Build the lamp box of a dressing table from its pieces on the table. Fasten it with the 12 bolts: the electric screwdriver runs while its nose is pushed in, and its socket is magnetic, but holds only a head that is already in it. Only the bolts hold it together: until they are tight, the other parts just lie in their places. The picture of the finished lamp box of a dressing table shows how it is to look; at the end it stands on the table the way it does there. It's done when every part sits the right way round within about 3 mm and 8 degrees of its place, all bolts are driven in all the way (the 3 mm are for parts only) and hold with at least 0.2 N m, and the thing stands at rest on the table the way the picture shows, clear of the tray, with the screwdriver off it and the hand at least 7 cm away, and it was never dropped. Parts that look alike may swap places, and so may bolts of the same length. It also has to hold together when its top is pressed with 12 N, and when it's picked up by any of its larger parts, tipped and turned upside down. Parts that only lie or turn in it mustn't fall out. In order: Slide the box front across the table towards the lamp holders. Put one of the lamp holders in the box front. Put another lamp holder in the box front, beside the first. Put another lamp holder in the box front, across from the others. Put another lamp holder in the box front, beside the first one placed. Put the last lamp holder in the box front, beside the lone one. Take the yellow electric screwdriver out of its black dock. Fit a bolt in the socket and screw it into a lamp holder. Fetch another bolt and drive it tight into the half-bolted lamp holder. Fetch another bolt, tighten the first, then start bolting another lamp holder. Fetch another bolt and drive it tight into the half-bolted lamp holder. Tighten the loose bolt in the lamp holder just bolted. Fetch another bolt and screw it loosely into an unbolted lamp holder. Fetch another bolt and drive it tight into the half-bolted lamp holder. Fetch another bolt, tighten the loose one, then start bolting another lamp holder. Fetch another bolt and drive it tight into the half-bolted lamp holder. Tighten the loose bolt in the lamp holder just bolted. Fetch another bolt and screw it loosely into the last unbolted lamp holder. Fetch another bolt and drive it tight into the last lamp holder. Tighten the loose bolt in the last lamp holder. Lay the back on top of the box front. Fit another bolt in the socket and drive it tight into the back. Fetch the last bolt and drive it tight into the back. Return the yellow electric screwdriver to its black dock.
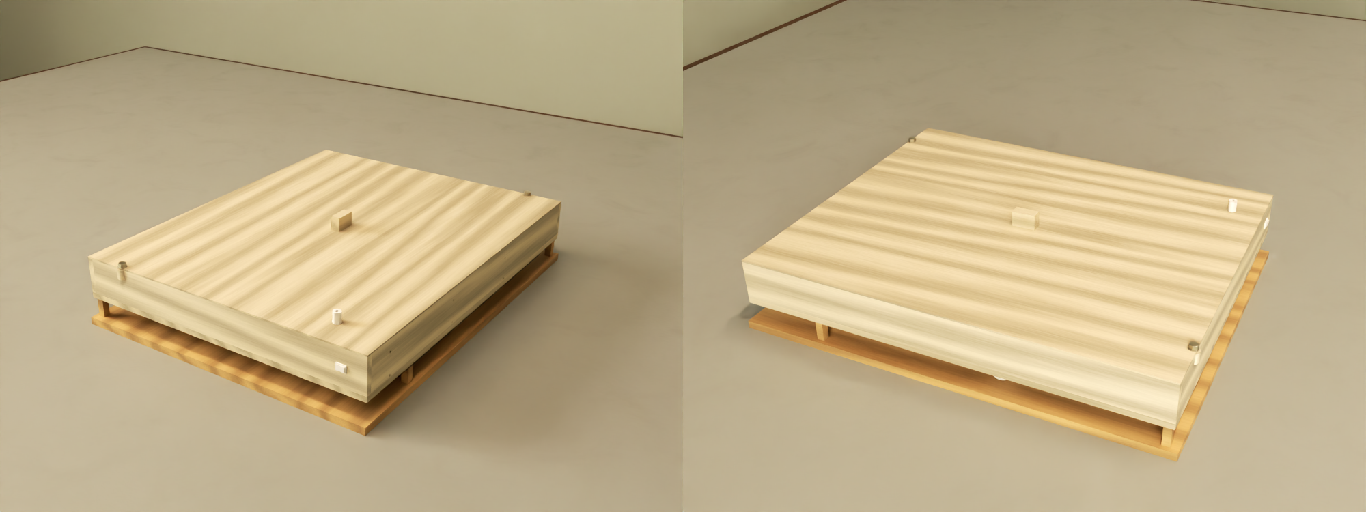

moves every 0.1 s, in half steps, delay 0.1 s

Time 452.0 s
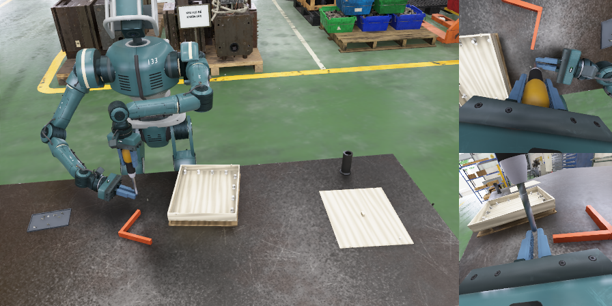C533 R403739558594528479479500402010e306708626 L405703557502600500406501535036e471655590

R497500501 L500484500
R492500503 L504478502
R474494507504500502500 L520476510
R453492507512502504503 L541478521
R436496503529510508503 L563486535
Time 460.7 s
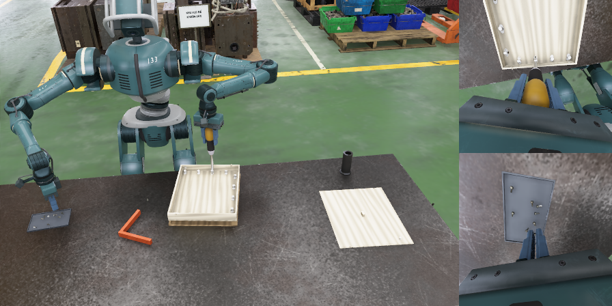C533 R326744548502600500446501584005e289670611 L476711603501600500406501535036e536655648

hold
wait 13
L500498500
L499496502
hold
L497496501
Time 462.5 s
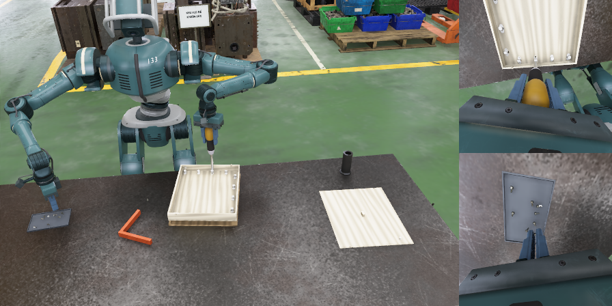C533 R326744548502600500446501584005e289670611 L476711603501600501406501535036e536655648

L495498502
hold
L500500500
L504500500
hold
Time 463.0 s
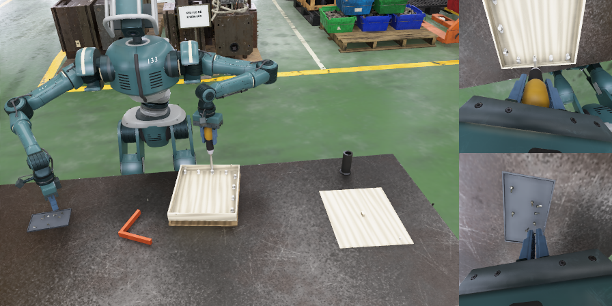C533 R326744548502600500446501584005e289670611 L476711603501600500406501535036e536655647

hold
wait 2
L497500501
L495500502
L496498500
L498498499
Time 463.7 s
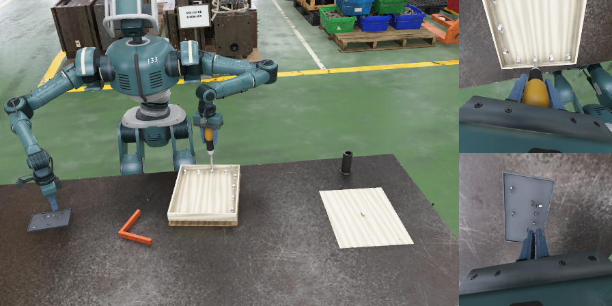C533 R326744548502600500446501584005e289670611 L476711603501600500406501535036e536655647

L501498498
L504498497
L504498500
hold
hold
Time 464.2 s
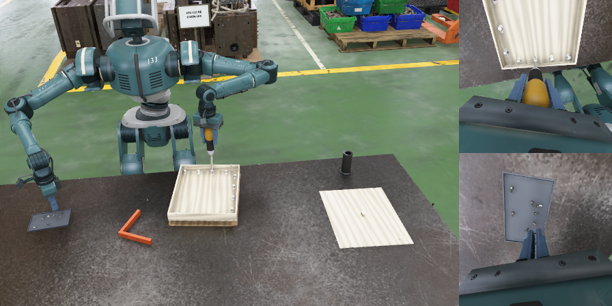C533 R326744548502600500446501584005e289670611 L476711603501600501406501535036e536655648

L497498501
L496498500
L496498500
L497500501
L500500500
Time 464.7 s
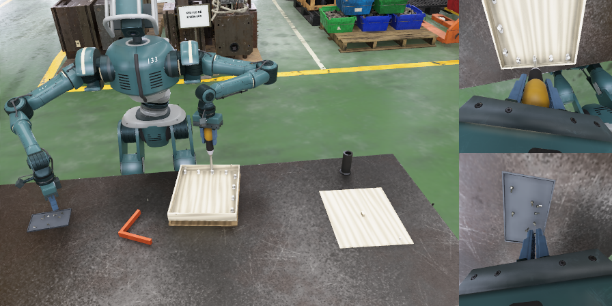C533 R326744548502600500446501584005e289670611 L476711603501600501406501534036e536655647

L503500499
L504500500
hold
L503498499
L502498501
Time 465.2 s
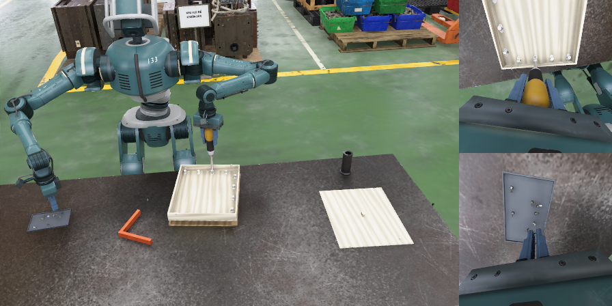C533 R326744548502600500446501584005e289670611 L476712603501600501406501535036e536655648

L499498502
L496498500
L496500500
L498500499
L501498498
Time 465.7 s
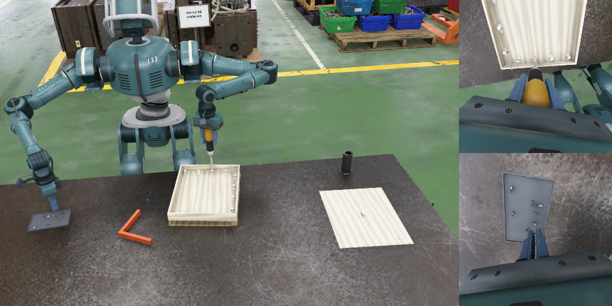C533 R326744548502600500446501584005e289670611 L476712603501600501406501535036e536655647

L503498499
hold
L502500501
L500502500
hold
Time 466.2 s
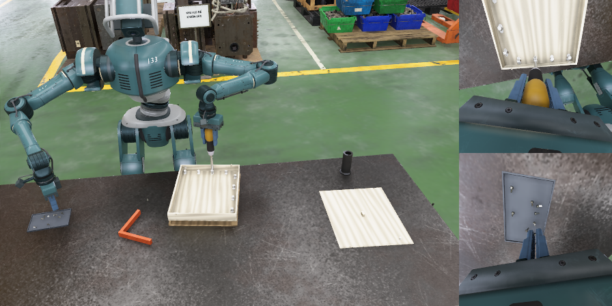C533 R326744548502600500446501584005e289670611 L476712603501600501406501535036e536655648

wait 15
L500500500
hold
hold
hold
hold
hold
hold
hold
hold
hold
hold
hold
hold
hold
hold
L500494500
L500488500
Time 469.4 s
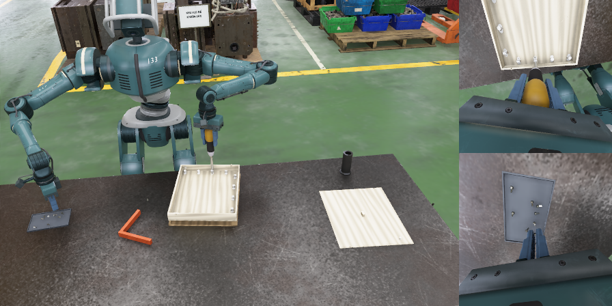C533 R326744548502600500446501584005e289670611 L476713603501600501406501535036e536656648

L498478499
L498472499
L499468502
L501468503
L502476501
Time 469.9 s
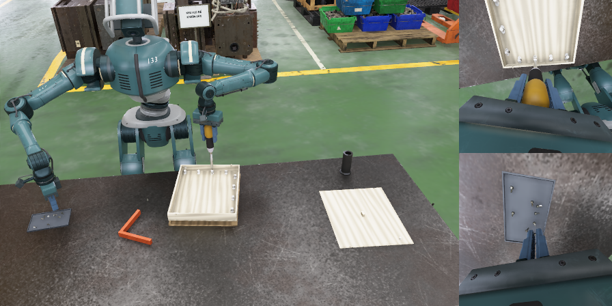C533 R326744548502600500446501584005e289670611 L476707603501600501406501535036e536654647

L499486502
hold
hold
hold
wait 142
R500494500
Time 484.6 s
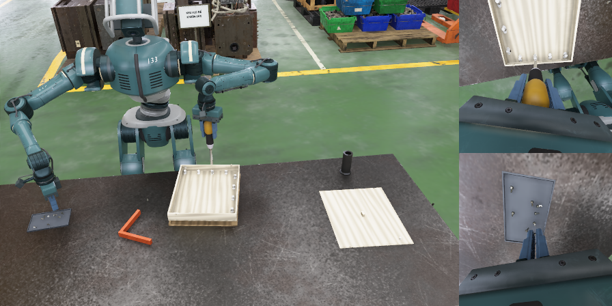C533 R326744548502600500446501584005e289670611 L476704603501600501406501535036e536654647

R500482500
R504466502500496500504
R514454503500488500500
R529456506500476500500
R549472510500460500500
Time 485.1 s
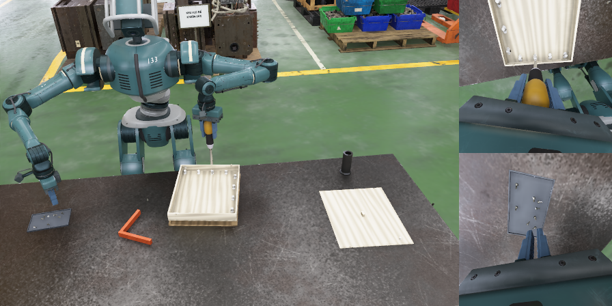C533 R329736549502600500441501581008e288667611 L476704603501600501406501535036e536654647

R568488513500446500500
R580498515500438500500
R584500516500436500500
R581498517500436500500
R578496518500436500500
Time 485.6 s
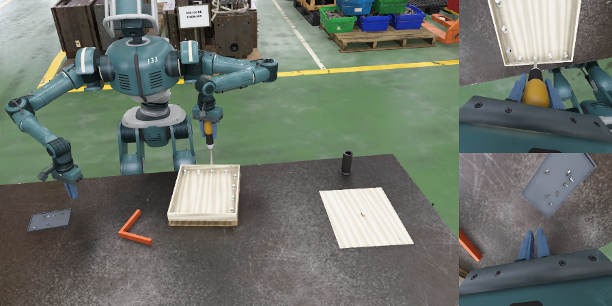C533 R348734553501600501408501539008e293668605 L476704603501600501406501535036e536654647

R578496518500436500500
R580498519500436500500
R583500518500436500500e545500465
R583500518501436498500
R583500518501436498500
